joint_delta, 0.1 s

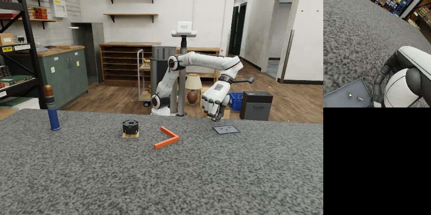R joints -44 23 67 -71 102 53, 604 342 53, 3 -2 -100, 79 -61 4, 0, tips 24 57 155, 26 74 157, 9 63 94, -14 60 84, -30 57 76. Torso joints 130. Base. Camera 1559 175 487, -93 -10 -36, -11 99 1

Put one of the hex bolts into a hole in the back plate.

R535481514485523495500t501503498i501498499m500499500r500500500l500500500 B500500500
